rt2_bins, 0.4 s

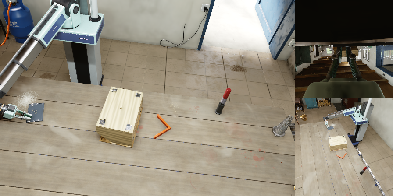R 702 -86 21, -9 87 -48, -99 -10 0, 12. Base. Camera 1567 637 1339, -66 -1 -75, -10 99 8

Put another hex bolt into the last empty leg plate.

0 126 127 128 128 128 128 224 128 128 128
